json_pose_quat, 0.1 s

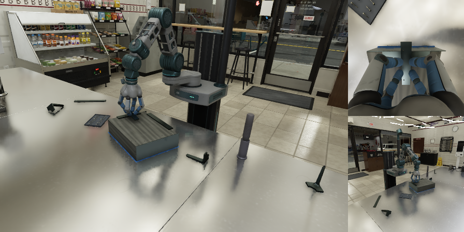R 546 -50 873, -2 -8 -100, -47 88 -6, 27, tips 0 -23 156, 24 0 156, 0 24 156, -23 0 156. Base. Camera 1308 776 1358, -74 -53 -41, -60 80 5
{"arm": {"position": [0.546, -0.050, 0.873], "rotation": [0.022, 0.243, -0.969, 0.036], "gripper": 0.027, "thumb": [0.000, -0.023, 0.156], "index": [0.024, 0.000, 0.156], "middle": [0.000, 0.024, 0.156], "ring": [-0.023, 0.000, 0.156]}, "base": [0.000, 0.000, 0.000]}

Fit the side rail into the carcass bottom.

{"arm": {"position": [0.550, -0.038, 0.881], "rotation": [0.019, 0.209, -0.977, 0.036], "gripper": 0.013, "thumb": [0.000, -0.012, 0.151], "index": [0.007, 0.000, 0.148], "middle": [0.000, 0.006, 0.148], "ring": [-0.006, 0.000, 0.148]}}
